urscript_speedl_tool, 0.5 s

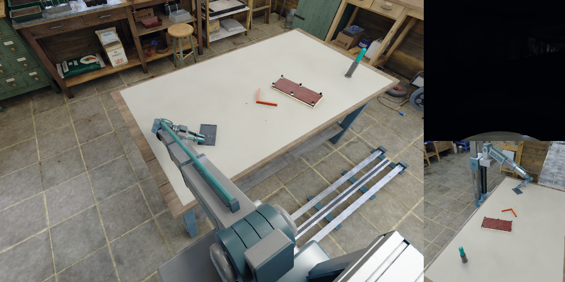R -58 876 689, 94 33 -7, 8 0 100, 10. Base. Camera 902, 0 79 61, 100 0 0

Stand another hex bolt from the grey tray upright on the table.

speedl(in_tool([0.006, -0.001, 0.002, 0.00, 0.00, 0.00]), a=5)
rq_move(228)
set_base([0.000, 0.000, 0.000])
